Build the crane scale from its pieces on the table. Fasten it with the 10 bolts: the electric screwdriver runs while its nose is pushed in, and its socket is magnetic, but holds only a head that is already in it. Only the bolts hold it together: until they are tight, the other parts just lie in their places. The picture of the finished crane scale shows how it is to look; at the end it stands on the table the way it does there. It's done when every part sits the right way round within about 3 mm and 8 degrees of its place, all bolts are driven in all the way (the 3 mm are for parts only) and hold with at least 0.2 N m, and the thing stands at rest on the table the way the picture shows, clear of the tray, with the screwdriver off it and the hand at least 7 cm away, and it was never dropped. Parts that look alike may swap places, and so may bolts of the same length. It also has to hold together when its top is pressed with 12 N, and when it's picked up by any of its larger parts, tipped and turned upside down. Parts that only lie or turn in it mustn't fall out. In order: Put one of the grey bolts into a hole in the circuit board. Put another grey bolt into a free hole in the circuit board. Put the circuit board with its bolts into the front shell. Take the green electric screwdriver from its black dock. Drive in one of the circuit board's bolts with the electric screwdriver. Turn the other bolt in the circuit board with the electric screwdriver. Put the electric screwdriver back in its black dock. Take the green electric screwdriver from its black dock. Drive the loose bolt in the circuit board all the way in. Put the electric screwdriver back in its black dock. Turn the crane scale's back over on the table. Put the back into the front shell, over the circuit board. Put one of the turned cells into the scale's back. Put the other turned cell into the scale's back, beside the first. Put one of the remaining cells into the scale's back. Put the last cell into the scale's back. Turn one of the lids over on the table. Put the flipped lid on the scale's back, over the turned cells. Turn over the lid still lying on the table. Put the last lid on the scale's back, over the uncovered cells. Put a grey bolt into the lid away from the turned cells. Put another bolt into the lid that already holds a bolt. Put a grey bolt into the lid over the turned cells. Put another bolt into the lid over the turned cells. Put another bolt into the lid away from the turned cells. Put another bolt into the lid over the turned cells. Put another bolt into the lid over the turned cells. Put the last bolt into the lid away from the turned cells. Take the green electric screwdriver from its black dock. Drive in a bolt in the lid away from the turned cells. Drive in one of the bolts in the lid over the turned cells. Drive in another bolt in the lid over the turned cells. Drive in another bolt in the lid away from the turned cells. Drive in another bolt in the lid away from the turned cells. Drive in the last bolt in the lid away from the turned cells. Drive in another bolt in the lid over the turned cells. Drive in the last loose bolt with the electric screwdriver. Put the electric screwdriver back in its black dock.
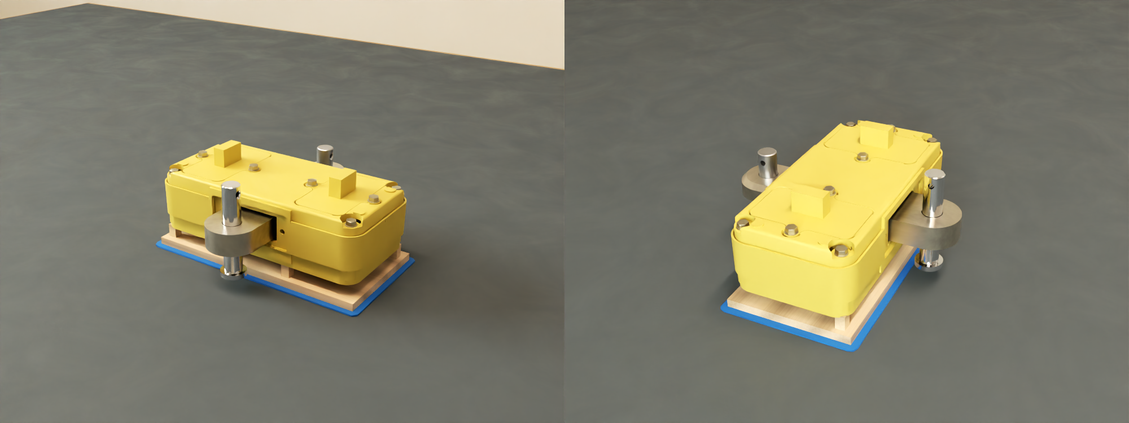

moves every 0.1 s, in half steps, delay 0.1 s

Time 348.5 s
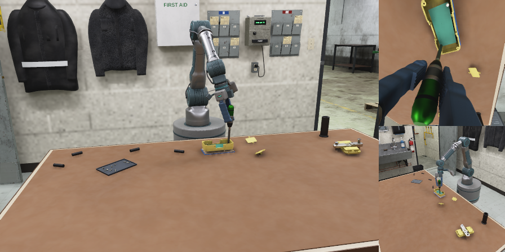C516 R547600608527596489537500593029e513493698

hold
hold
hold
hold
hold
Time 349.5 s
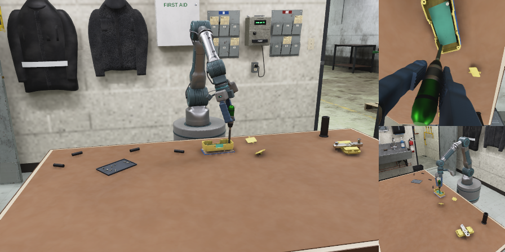C516 R547600608527596489537500593029e513493697

R500510502
R500512504
hold
hold
R500506502
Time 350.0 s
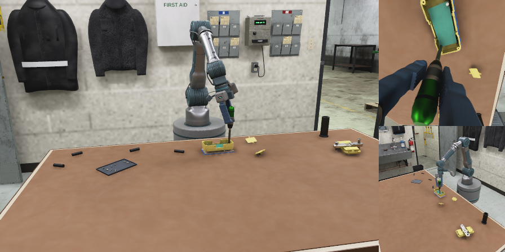C516 R547601608527596489537500593029e514494697

R500508502
hold
R502508502
hold
R502510502
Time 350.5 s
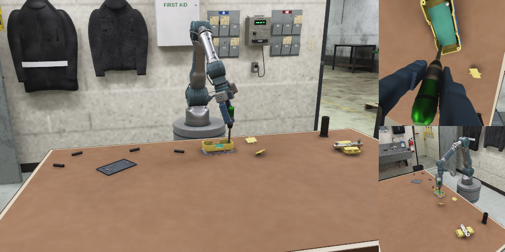C516 R547601608527596489537500593029e514494697

hold
hold
R502508502
hold
hold
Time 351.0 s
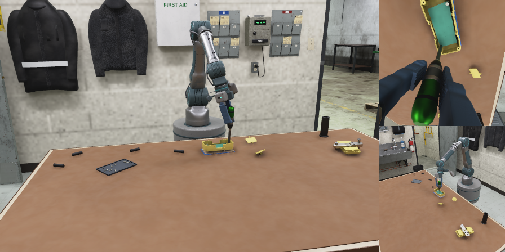C516 R547602608527596489537500593029e514494696

hold
hold
hold
hold
hold
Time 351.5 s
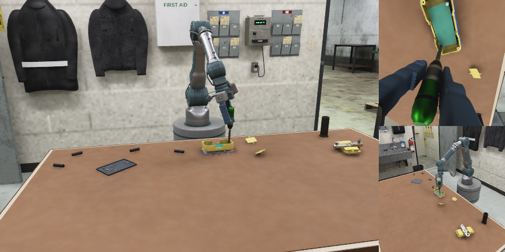C516 R547602608527596489537500593029e514494696

R502508502
hold
hold
R502510502
hold
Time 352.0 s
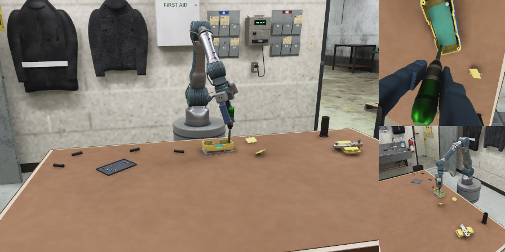C516 R547602608527596489537500593029e514494696

hold
R502508502
hold
hold
R502508502
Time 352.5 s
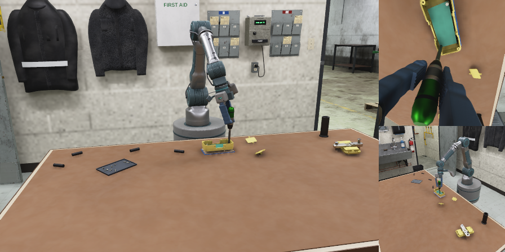C516 R547602608527596489537500593029e514494696

R502510502
hold
R502508502
hold
hold
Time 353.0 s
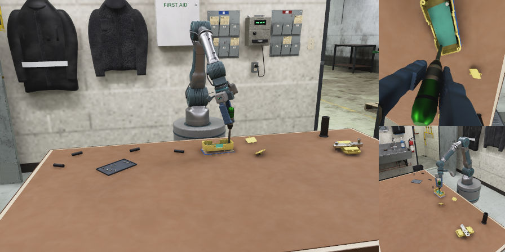C516 R547602608527596489537500593029e514494696

hold
hold
hold
hold
R502508502
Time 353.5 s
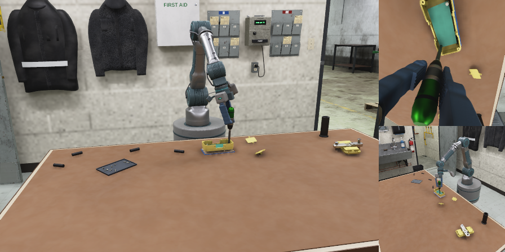C516 R547602608527596489537500593029e514494696

hold
R502508502
hold
R502510502
hold
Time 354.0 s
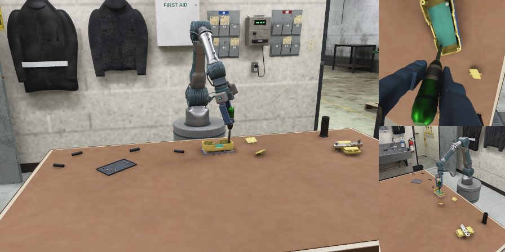C516 R547603608527596489537500593029e514494696

hold
hold
hold
hold
R500508504
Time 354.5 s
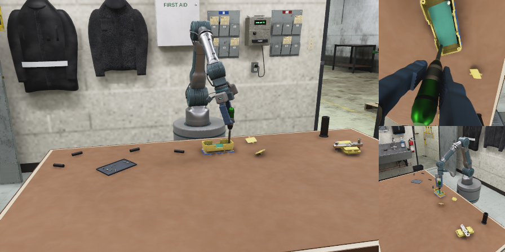C516 R547603608527596489537500593029e514494696

hold
hold
hold
R500506502502498500500
R500502502502496500500
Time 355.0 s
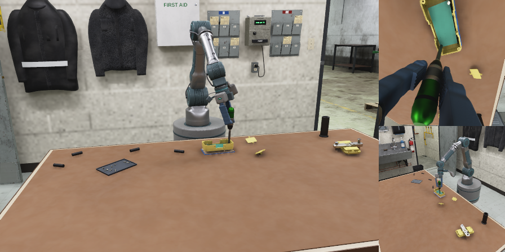C516 R547603608527596489537500593029e514494696

R500498502500494500500
R500498504500492498500
R500498504500494498500
hold
hold
